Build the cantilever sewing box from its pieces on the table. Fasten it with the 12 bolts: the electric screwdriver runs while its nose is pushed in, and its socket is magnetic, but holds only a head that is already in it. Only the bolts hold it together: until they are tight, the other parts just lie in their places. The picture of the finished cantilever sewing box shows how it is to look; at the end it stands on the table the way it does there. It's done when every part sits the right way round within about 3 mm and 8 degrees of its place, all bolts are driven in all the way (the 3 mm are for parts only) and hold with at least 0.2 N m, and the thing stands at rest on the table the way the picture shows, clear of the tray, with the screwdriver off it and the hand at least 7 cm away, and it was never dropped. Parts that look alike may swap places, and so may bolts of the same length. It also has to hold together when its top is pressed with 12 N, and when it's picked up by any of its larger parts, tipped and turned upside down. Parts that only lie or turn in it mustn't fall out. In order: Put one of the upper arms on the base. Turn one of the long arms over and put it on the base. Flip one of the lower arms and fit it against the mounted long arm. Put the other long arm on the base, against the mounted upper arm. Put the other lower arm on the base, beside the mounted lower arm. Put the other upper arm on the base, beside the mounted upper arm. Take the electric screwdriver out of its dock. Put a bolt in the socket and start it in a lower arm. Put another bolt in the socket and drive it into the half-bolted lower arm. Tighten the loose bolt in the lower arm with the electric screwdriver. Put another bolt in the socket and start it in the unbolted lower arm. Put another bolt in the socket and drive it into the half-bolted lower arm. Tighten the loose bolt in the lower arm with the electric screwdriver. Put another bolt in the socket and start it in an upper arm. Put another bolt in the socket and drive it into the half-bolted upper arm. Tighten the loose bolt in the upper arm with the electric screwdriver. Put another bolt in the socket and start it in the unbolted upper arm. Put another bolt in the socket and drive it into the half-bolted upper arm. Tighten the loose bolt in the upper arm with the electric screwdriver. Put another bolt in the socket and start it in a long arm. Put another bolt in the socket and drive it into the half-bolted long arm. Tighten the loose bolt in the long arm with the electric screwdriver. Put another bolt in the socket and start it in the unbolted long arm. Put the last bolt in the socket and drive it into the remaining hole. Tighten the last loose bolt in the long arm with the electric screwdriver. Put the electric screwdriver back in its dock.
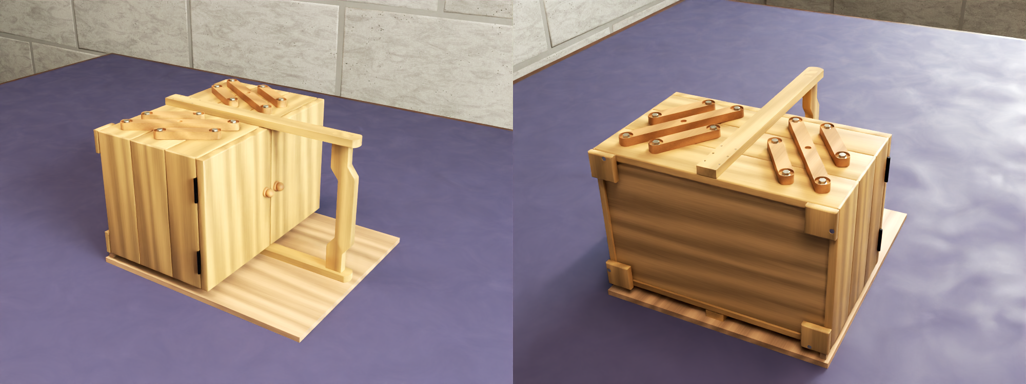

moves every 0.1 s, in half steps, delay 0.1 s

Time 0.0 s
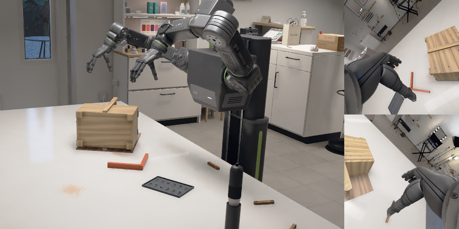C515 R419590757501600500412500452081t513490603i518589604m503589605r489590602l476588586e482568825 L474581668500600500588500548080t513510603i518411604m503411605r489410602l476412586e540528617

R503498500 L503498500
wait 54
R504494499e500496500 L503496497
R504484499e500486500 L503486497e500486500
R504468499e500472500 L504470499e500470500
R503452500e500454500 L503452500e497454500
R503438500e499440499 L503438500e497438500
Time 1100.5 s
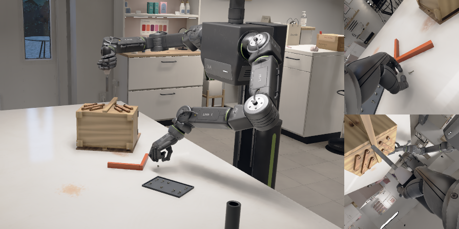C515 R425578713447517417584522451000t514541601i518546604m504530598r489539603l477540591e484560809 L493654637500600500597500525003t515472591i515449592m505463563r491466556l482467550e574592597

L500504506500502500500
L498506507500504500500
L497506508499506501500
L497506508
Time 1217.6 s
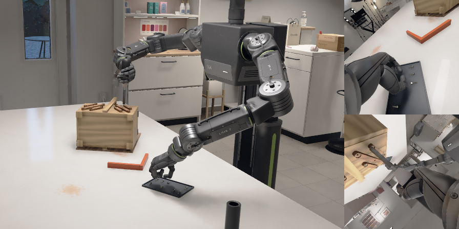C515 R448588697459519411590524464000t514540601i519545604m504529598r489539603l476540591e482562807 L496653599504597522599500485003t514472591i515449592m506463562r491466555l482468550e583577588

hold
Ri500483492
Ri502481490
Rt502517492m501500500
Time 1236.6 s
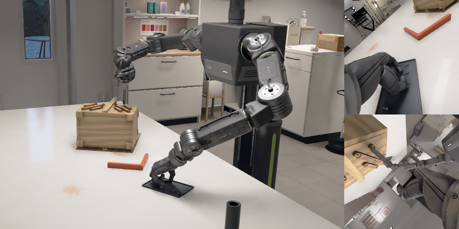C515 R448588697459519411590524464000t514540602i518546604m504529598r489539603l477539591e482562807 L496658601503598522599500487003t514472591i515449592m505463562r492466555l482467550e583580589

hold
Lt500500499
L503502500
hold
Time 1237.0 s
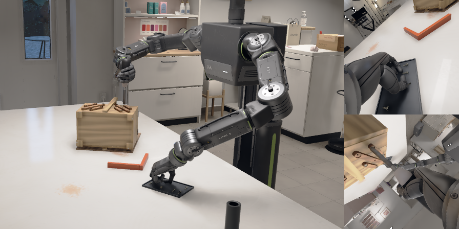C515 R448588697459519411590524464000t514540602i518546604m504529598r489539603l477539591e482562807 L496659601503598522599500487003t514472590i515449592m505463562r492466555l482467550e583580589

L501504501
hold
L503506500
L503498500t500501501
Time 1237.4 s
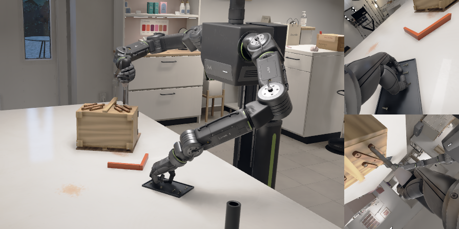C515 R448588697459519411590524464000t514540602i518546604m504529598r489539603l477539591e482562807 L496659601503598521599500487002t514471590i515449592m505463562r492466555l482467550e582580590

hold
hold
hold
Rl500499500
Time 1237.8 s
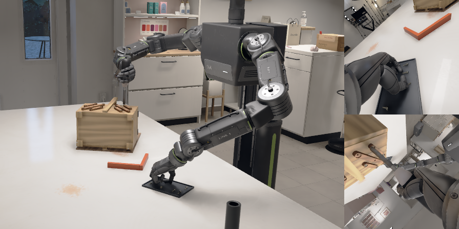C515 R448588697459519411590524464000t514540602i518546604m504529598r489539603l477539591e482562807 L496659601503598522599500487003t515472591i515449592m505463562r492466555l482467550e583580590

hold
L501500501
Rl500498499 L501504501
L501506501t500499500i500502500
Lt500497499i500503499m500500499
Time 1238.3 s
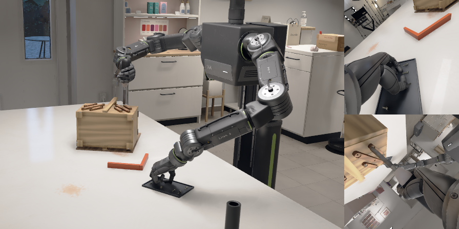C515 R448588697459519411590524464000t514540602i518546604m504529598r489539603l477539591e482562807 L496659601503598522599500487003t515472591i515449592m505463562r492466555l482467550e582580590

L503506500t501495498i501505498m500500497r500500497l500500498
Rl500499500 Lt500499500i499500500m500500501r499500500l500501500
L503504500t500502501i500500501m500500501r500500501
Lt500499500i500501500m500500501r500500501
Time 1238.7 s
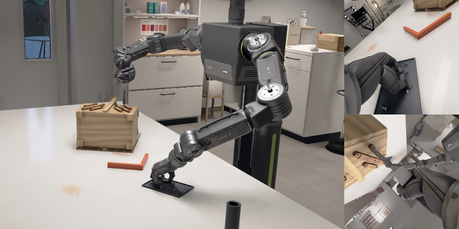C515 R448588697459519411590524464000t514540602i518546604m504529598r489539603l477539591e482562807 L496659601503598522599500487000t515469589i516453591m505463562r492466554l482467549e582581590

Lt500497498i501504498m500500497r500500498l501499498
Lt500495498i501505498
Lm500500497r500500498
Li500503499m500500497r500500498l500500498
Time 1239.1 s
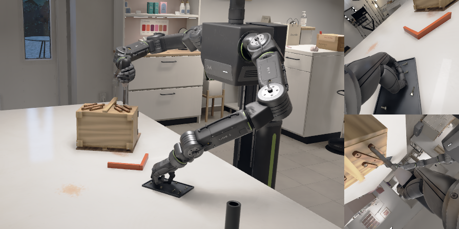C515 R448588697459519411590524464000t514540602i518546604m504529598r489539603l477539591e482562807 L496660601503598522599500487000t515467588i516455590m505463559r492466553l482467548e582581590

Lt500497499r500500498
Lt500496499m500500497r500500498l500500498
Lr500500498l500499498
Rt504518491 Li501504499m500500498r500500498
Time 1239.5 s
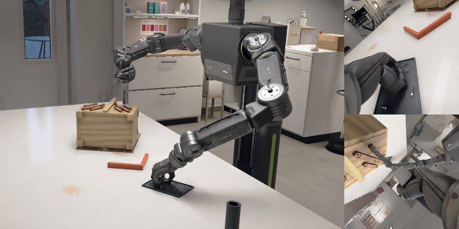C515 R448588697459519411590524464000t514540602i518546604m504529598r489539603l477539591e482562807 L496660601503598522599500487000t515466589i516456590m505463556r492466551l482467546e582581590

Lm500500498r500500498l500499498
L501494501r500499498
Rt503517492 Lt500496499m500499498
Li500504498r500499499l500499499
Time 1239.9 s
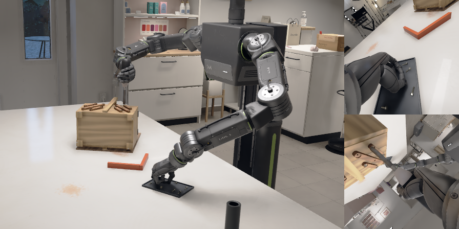C515 R448588697459519411590524464000t514540602i518546604m504529598r489539603l477539591e482562807 L496659601503598522599500487000t515466589i517457591m505463554r492466548l482465544e583580590

L501502501r500499499
Lt501496498
L501498501
Lr499499499
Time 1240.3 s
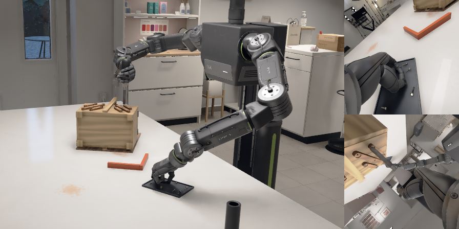C515 R448588697459519411590524464000t514540602i518546604m504529598r489539603l477539591e482562807 L496659601503598522599500487000t514466589i516456591m505462553r492464547l482465543e582581590

hold
Lt501495498
L503498500
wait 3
Li501505498
hold
L501498501i501505497
Li501505497
L501496501
L501492501
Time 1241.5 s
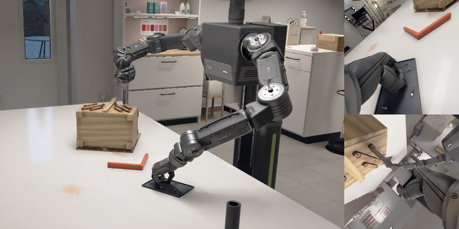C515 R448588697459519411590524464000t514540602i518546604m504529598r489539603l477539591e482562807 L496659601503598522599500487000t515465590i516457591m505462553r491464547l482464543e583580590

L501486501
L501482501
L501482501
L503482500
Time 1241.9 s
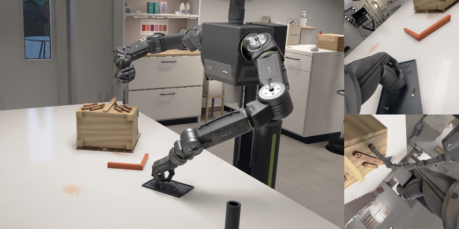C515 R448588697459519411590524464000t514540602i518546604m504529598r489539603l477539591e482562807 L496657601503598522599500487000t515465590i516457591m505462553r491464547l482464543e583579589

L503486500
L501490501
hold
hold
